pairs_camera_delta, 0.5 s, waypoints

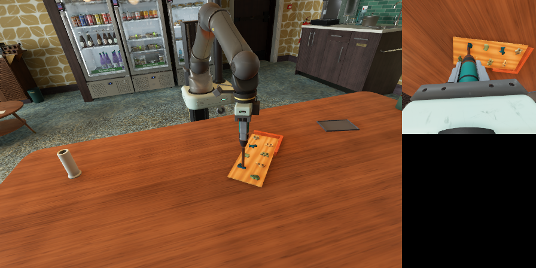R 147 -2 672, 10 85 52, 30 -52 80, 33. Base. Camera 522, -8 -85 -53

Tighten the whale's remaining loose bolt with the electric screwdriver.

position x=+2 y=+10 z=+5 rotation rx=+0.0 ry=-0.1 rz=+0.1 grip=-10
